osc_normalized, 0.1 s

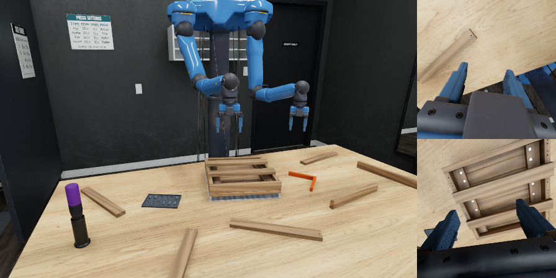R 554 42 1011, 0 0 -100, 0 100 0, 94. L 342 434 962, 0 -1 -100, -27 -96 0, 62. Base. Camera 1687 -13 1317, -95 -3 -30, -3 100 -1

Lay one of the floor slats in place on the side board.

[0.000, 0.000, 0.000, 0.000, 0.000, 0.000, -1.00, -0.020, 0.090, -0.098, 0.008, 0.010, -0.132, -0.32, 0.000, 0.000, 0.000]
